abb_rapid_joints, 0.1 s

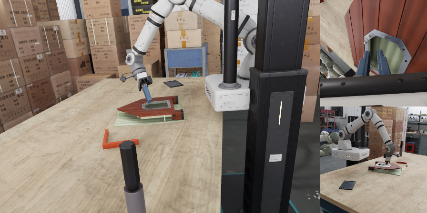R joints -78 51 94 32 66 -50, 60 497 76, -56 -30 -78, 77 17 -62, 14. Torso joints 503. Base. Camera -1004 390 427, 94 5 -34, 2 -100 -8
MoveAbsJ [-77.7,51.4,94.1,31.5,65.7,-49.7], vmax, fine, tool0;
g_MoveTo 14.0;
Set_torso [502.6];
Set_base [0.0,0.0,0.0];

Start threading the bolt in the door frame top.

MoveAbsJ [-79.2,49.8,95.3,27.4,62.3,-64.3], vmax, fine, tool0;
Set_base [-0.1,0.0,0.0];
